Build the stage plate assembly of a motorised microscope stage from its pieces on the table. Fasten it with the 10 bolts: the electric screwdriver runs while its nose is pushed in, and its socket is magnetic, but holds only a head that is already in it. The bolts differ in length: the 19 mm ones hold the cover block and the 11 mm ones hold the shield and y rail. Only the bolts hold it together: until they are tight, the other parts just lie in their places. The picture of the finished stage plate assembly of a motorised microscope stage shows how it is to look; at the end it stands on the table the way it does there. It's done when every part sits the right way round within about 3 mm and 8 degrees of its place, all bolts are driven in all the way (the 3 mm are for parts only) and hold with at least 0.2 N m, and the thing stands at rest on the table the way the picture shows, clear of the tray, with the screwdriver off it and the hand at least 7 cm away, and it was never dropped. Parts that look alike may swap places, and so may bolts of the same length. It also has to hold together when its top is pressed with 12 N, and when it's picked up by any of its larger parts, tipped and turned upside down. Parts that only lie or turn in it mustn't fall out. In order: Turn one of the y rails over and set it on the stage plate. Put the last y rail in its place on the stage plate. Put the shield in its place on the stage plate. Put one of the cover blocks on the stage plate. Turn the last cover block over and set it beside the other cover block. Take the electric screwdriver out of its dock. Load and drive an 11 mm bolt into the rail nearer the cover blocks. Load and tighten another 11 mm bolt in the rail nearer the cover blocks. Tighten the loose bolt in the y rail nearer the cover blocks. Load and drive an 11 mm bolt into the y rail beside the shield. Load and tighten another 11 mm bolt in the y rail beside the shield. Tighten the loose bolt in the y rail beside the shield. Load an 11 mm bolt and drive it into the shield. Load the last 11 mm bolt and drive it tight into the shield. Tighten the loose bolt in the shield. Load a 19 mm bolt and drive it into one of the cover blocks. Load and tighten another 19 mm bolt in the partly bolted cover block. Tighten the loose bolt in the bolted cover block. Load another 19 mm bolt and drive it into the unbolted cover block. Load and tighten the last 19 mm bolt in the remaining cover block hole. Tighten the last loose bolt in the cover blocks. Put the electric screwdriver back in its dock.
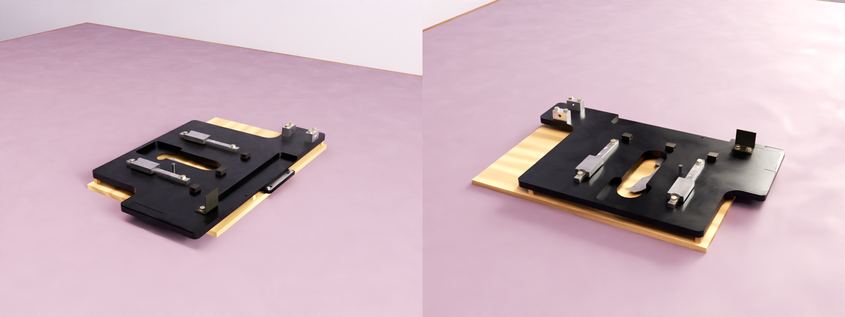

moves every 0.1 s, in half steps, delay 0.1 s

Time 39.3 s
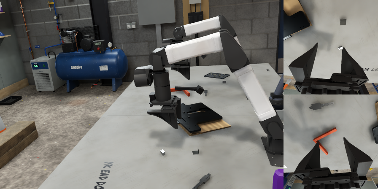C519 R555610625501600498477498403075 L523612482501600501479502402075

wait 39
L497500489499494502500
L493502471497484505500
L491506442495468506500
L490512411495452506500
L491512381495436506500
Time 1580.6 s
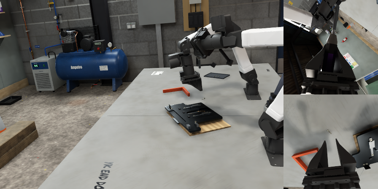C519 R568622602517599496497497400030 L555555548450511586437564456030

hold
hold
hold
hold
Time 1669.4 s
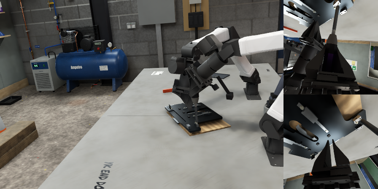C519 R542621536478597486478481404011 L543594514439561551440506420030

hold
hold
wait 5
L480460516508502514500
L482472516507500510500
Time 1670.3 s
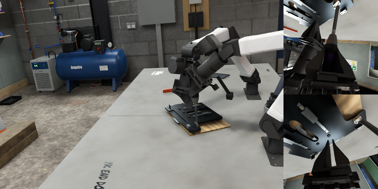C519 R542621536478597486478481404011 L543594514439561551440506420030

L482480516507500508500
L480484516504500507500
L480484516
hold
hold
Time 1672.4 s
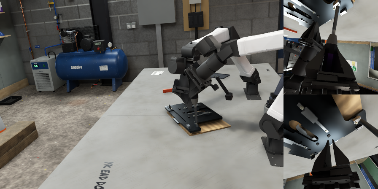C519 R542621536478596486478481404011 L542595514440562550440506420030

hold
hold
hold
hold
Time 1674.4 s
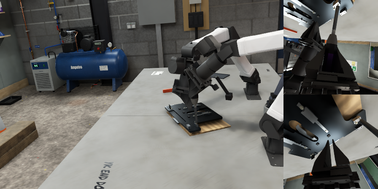C519 R542621536478596486478481404011 L542595514440562550440506420030

hold
hold
hold
hold
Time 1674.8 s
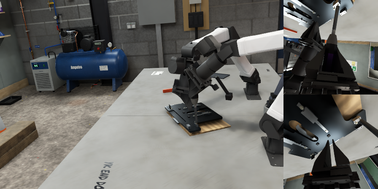C519 R542621536478596486478481404011 L542595514440562550440506420030

hold
hold
hold
hold
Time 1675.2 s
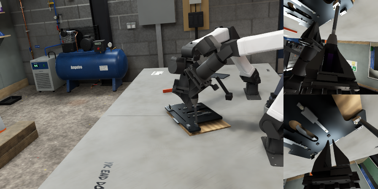C519 R542621536478596486478481404011 L542595514440562550440506420030

hold
hold
L485478513
L493486506504500505500
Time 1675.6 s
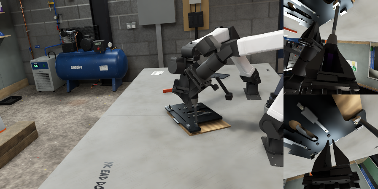C519 R542621536478596486478481404011 L542595514440562550440506420030

L502496499501500502500
L505498496
L505500496
hold
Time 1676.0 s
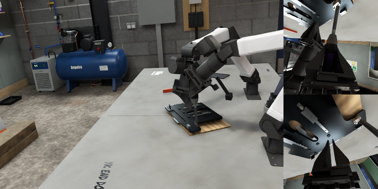C519 R542621536478596486478481404011 L542595514440562550440506420030

L505500496
L507506494500500500500
L508514493497500497500
L520538482490500488500
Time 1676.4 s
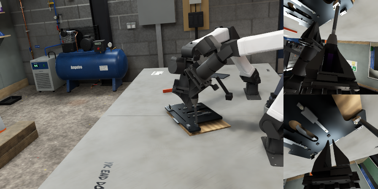C519 R542621536478596486478481404011 L542595514440562550440506420030

L531562470483500478500
L541580463477500473500
L552594457474500468500
L554596457473500466500
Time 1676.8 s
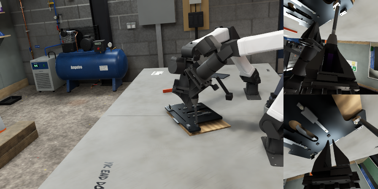C519 R542621536478596486478481404011 L542595514440562550440506420030

L554594459
L552592459
hold
hold
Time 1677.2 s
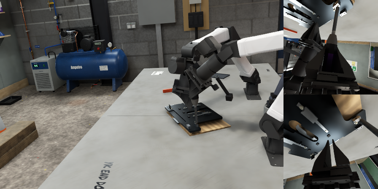C519 R542621536478596486478481404011 L543596514440563550440506420030

L549588460474500468500
L532558476483500478500
L512522492493500492500
L497492505501500502500
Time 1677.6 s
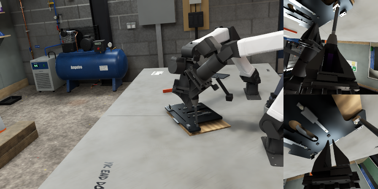C519 R542621536478596486478481404011 L543597514440563550440506420030

L486466515507500510500
L482462516510500512500
L482464516
hold
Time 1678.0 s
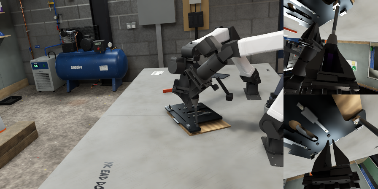C519 R542621536478596486478481404011 L543595514439562550440506420030

hold
hold
hold
hold
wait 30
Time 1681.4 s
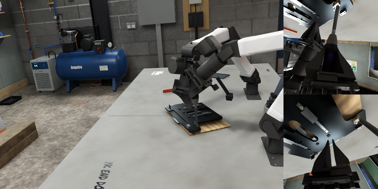C519 R542621536478596486478481404011 L543595514439562550440506420030

hold
hold
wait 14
L485474513507500510500
L493492506501500504500
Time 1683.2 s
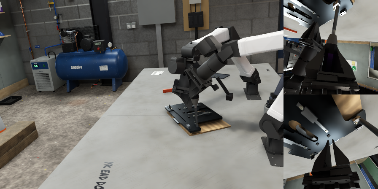C519 R542621536478596486478481404011 L543595514439562550440506420030

L505516496494500495500
L518542484488500487500
L529568472481500479500
L539584463477500471500
L546598457474500468500
L548598458473500466500
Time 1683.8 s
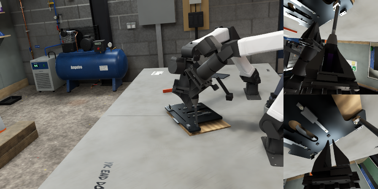C519 R542621536478596486478481404011 L543596514440562550440506420030

L548596458
hold
L551592460
hold
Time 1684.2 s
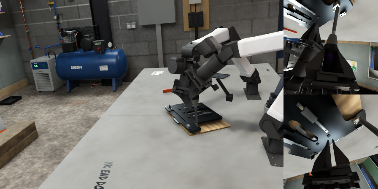C519 R542621536478596486478481404011 L543597513440562550440506420030

L551592460
hold
hold
hold
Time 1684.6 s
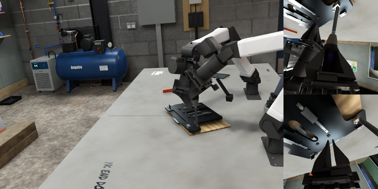C519 R542621536478596486478481404011 L543597513440562550440506420030

hold
hold
L551592460
hold
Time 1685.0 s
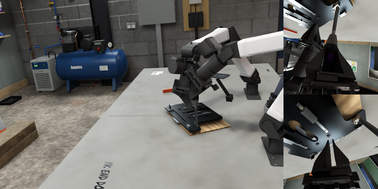C519 R542621535478596486478481404011 L543597513440562550440506420030

hold
L551592460
hold
L551592460
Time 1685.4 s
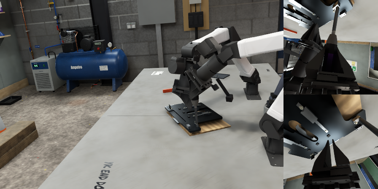C519 R542621535478596486478481404011 L543597513440562550440506420030

L551592460
hold
L551592460
hold
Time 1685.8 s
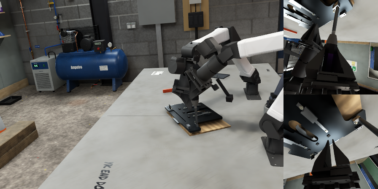C519 R542621535478596486478481404011 L543597513440562550440506420030

L551594462
hold
hold
hold
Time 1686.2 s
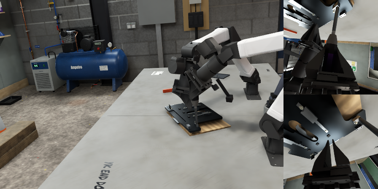C519 R542621535478596486478481404011 L543598514440562550440506420030

hold
L551592460
hold
hold
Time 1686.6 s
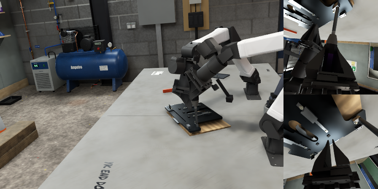C519 R542621535478596486478481404011 L543598514440562550440506420030

hold
hold
hold
hold
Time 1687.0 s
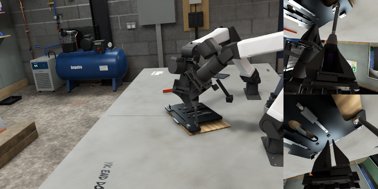C519 R542621535478596486478481404011 L543598514440563550440506420030

hold
hold
L545582463475500472500
L527548477484500482500
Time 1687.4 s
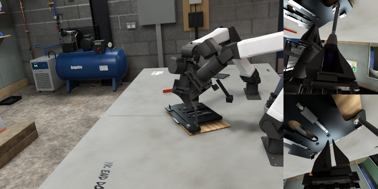C519 R542621535478596486478481404011 L543598514440562550440506420030

L507512494494502493500
L493484506502502506500
L486464515508502512500
L484464517508504514500
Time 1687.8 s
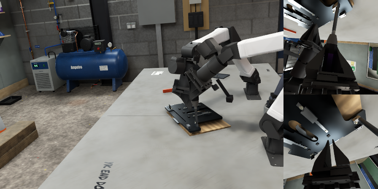C519 R542621535478596486478481404011 L543597513439562549441506419030

hold
L484468515
hold
hold
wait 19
